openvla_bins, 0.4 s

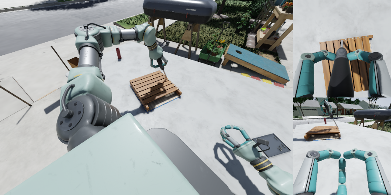R 391 155 499, -34 -63 70, 84 14 53, 9, tips 0 -13 133, 11 6 133, -11 6 133. L 104 -234 704, 43 44 79, 72 36 -59, 27, tips 0 21 132, 19 -14 133, -18 -10 132. Base. Head 50 50. Camera 1352, 0 -63 -77

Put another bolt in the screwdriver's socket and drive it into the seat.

128 128 128 128 128 128 17 128 128 128 128 128 128 128 128 128 154 116 128 113 94 155 22 128 128 128 128 128 128 128 128 128 128 128 128 128 128
